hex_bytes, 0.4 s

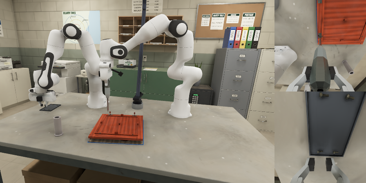R -738 450 1202, 0 100 0, 100 0 -4, 23. L -198 225 1057, 0 100 0, -4 0 -100, 34. Camera 494, 1 25 97, 100 -3 0

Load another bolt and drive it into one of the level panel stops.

800800800800800800B5180D802847800800800FFF
